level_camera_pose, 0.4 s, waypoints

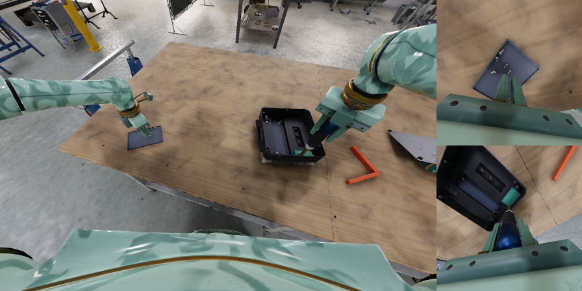R 298 334 250, 0 100 0, 76 0 -65, 35. L -311 499 378, -1 100 -1, 68 0 -73, 7. Base. Head 3 58. Camera 536, 0 85 53, 100 0 0
R575584312500600500576500435035 L422625344499600499568500427007 B500500500 E500500

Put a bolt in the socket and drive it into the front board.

R575585312500600499576499435025 L422626345499600499568500427009
